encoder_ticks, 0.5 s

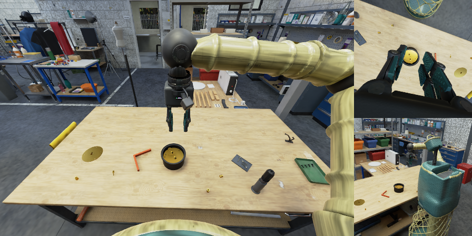R joints 115 33 98 125 119 95 -86, 475 7 506, 1 1 -100, -2 100 1, 38. Torso joints 692. Base. Camera 136 2 794, 79 2 -61, 3 -100 0
3353,2421,3167,3469,3400,3126,1067,38,692,0,0,2048

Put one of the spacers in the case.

3292,2546,3129,3571,3308,3109,979,38,693,0,0,2048
